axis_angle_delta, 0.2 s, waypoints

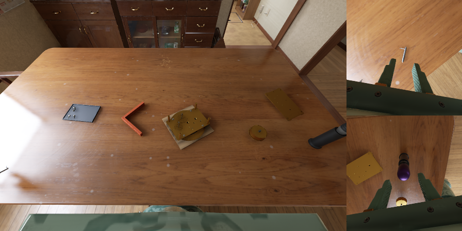R 392 -601 238, 0 1 -100, -99 -16 0, 56. L 269 659 74, 18 -23 -96, -79 -62 0, 36. Base. Head 0 55. Camera 166 0 534, 57 0 -82, 0 -100 0

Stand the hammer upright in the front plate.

right position: 0.0 0.0 0.0; rotation: -0.52 -0.15 0.84 0.6
left position: 0.0 0.1 -1.1; rotation: 0.98 -0.18 -0.10 0.1
base: 0.0 0.0 0.0
